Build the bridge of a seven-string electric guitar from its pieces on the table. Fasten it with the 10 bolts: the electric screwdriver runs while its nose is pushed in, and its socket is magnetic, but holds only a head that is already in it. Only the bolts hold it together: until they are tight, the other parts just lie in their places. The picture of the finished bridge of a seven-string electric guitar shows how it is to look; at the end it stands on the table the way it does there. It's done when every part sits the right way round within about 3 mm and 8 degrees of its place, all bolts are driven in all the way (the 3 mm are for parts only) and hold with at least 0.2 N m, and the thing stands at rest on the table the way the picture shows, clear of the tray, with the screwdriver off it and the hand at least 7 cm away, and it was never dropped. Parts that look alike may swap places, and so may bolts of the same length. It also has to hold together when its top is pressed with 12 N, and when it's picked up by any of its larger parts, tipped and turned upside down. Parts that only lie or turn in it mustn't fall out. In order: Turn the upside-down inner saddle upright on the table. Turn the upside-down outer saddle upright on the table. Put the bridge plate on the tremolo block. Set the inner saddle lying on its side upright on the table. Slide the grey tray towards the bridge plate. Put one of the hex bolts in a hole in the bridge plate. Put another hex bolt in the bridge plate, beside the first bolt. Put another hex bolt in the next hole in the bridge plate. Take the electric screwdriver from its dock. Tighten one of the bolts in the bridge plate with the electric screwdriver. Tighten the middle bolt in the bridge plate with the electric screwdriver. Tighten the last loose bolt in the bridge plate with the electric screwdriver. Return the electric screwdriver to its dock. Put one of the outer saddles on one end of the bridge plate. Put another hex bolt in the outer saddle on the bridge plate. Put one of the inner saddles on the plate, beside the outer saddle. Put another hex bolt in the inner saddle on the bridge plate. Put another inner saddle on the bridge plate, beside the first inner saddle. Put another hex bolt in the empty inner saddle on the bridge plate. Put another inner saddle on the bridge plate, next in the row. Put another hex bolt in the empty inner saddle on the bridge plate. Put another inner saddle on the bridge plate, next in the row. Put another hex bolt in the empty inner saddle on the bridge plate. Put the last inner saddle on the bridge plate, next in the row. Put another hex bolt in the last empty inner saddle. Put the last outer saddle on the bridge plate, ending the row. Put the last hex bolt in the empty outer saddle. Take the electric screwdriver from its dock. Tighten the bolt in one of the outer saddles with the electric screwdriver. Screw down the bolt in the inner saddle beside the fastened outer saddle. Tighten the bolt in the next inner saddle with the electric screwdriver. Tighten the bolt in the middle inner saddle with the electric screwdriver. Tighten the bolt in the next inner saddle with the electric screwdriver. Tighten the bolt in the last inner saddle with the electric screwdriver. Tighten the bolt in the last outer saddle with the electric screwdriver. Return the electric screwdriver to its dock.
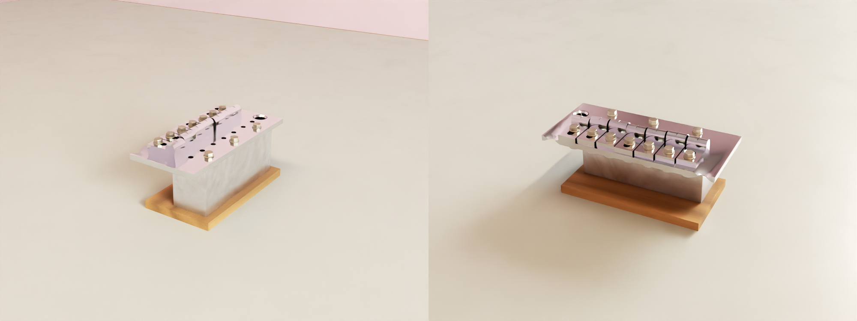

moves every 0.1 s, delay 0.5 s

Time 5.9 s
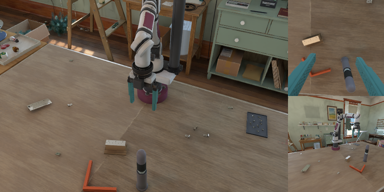C542 R499668422498600500589502455080

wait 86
R498498500499500500500
R494493498497501500500
R485492496495501501480
R470495493492500501500
R458501490491500501500
R451507489491499502500
R448511489492499503500
R447514490492499504500
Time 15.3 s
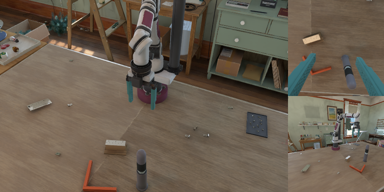C542 R498666422498600497589501454080

R447517492493500504500
R448521495494500504500
R449523497494500505500
R449523498495500505500
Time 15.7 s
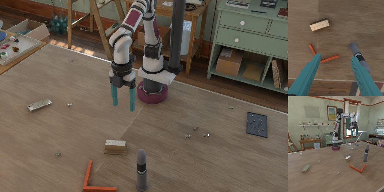C542 R479667418497599485589496455060

R450524499496500505500
R452527500496500505500
R454531502497500505500
R455533503497501505500
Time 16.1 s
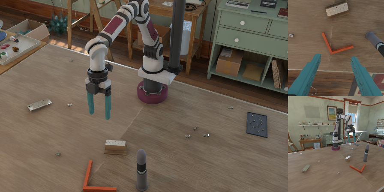C542 R457676415492597476590496456060

R456537503498501504500
R459541504499501504500
R463543506
R468545507
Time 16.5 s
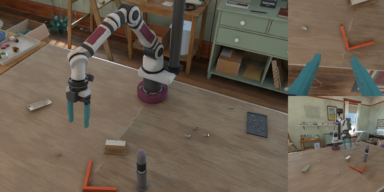C542 R436687415487595471590499457060

R474546506500501502500
R480546504501501501500
R486544503502501500500
R490538502502501499500
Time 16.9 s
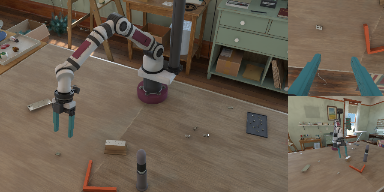C542 R418704417483594469590502456060

R495530501502501499500
R499520501
R500511501501500500500
hold
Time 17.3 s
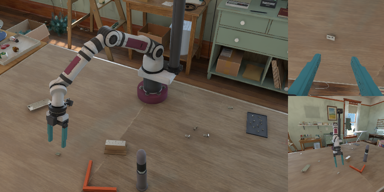C542 R407723419482594470589503455060

hold
hold
hold
hold
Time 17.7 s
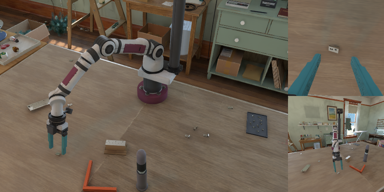C542 R405734420483595473589502454060

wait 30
R500498499501496501500
R500496499503491502470
R500496499506483504500
R500497499509475505500
R500498500511470506500
R500499501512467507500
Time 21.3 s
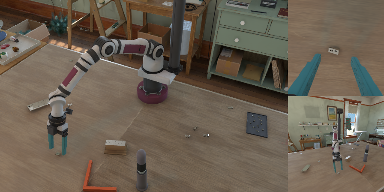C542 R405735420484595473589503454060

R500499500513466507500
R500500500514466506500
R499500501515466506500
R499500501515466505500
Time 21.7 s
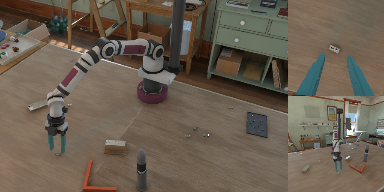C542 R405733420484596477596509473043

R499501501515468504500
R500502501515470504500
R500503501513474503500
R499503501511479502500
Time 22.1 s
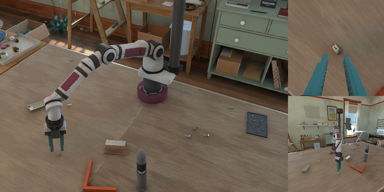C542 R403732420484598489593519531030

R500503500507486501500
R501504500504492501500
R501503499502496501500
hold
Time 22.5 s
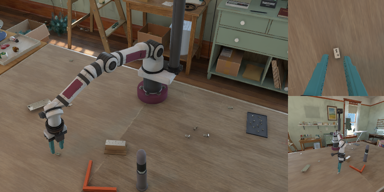C542 R402732420480598503566511574030

hold
hold
hold
hold
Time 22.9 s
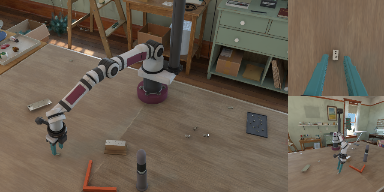C542 R402733420476597509547503588030

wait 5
R499503500
R499506501
R498510501
R498512500
R498511500501500500500
R499510500
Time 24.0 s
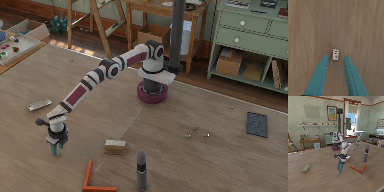C542 R402733419476597510546503589030

R499507500
R499504500
hold
R500501500500500500480
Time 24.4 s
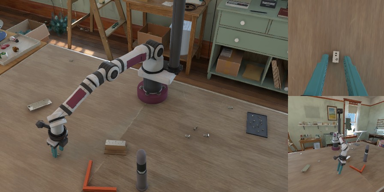C542 R401738420476597510546502589030

hold
hold
hold
hold
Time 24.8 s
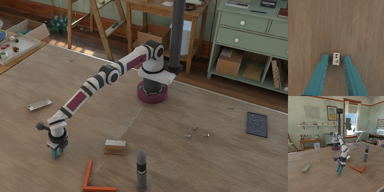C542 R401740420476596511546502589030

hold
R500501501500500499497
hold
R500501501500500500500
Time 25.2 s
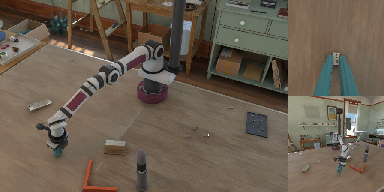C542 R401740420476596511546502589012

hold
hold
R500501500
R500499500
R500493501
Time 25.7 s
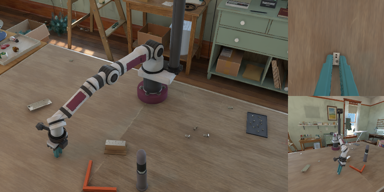C542 R401740420477597510546502589012

R502486505500501500500
R506481514502502500500
R512483526503503500500
R520490538502505500500
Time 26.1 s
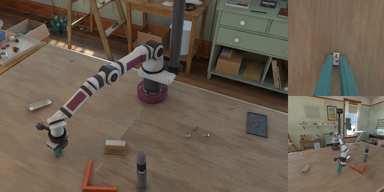C542 R401740420476597510546502589012

R526497545500507501500
R527503544499508501500
R523508538499508500500
R517513528500506498500
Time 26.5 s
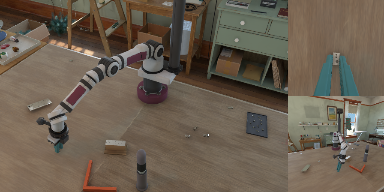C542 R402735422476596512547501588012

R511515517500504498500
R505512508
R501508502501501499500
R500505500
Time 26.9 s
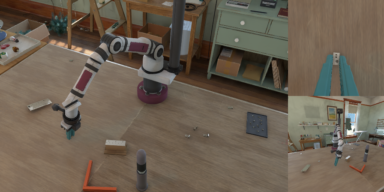C542 R412734440475596513555503584012

R500503500
R500502500
hold
hold
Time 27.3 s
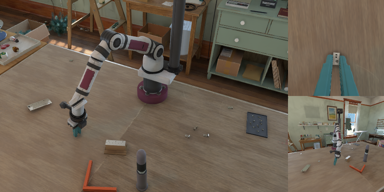C542 R417740448478596514560503580012

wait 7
R500502500500500500509
hold
hold
hold
hold
R500497499
R500490498
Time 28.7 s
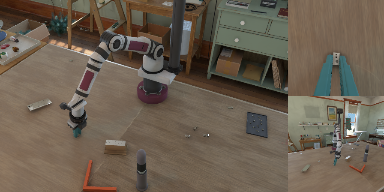C542 R417740448478596515560502580012

R501483499499504500500
R501478500498511499500
R500482501498520499500
R499490502498529498508
R500497503498534496500
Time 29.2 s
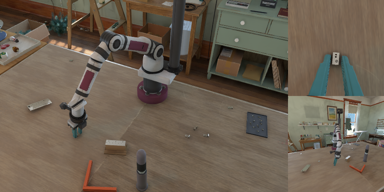C542 R417740448478596515560502580021

R500499503497536496500
R500499503498535496500
R500499502499535495500
R500500502499535494500
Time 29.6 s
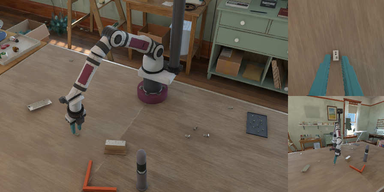C542 R418732448481597515572503569021

R500501501499535494500
R500501501500535493500
R499501501500535492500
R499501501501534491500
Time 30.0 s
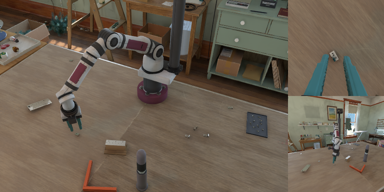C542 R419731450496598518597500524029

R500500501501534490500
R500500501502533489500
R500500500503533488500
R501500499503533487500
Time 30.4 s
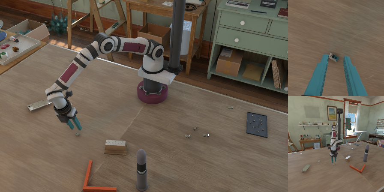C542 R420731451514598514595491471029

R500501498503532486500
R500501498503532484500
R499501499504531483500
R499501500505530482500
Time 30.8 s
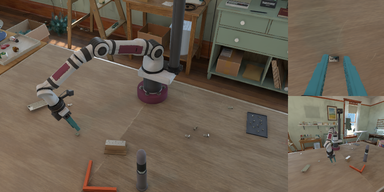C542 R421731450533594504566480428029

R499501500505529480500
R499501499504528480500
R498501499504526480500
R498501499503522481500
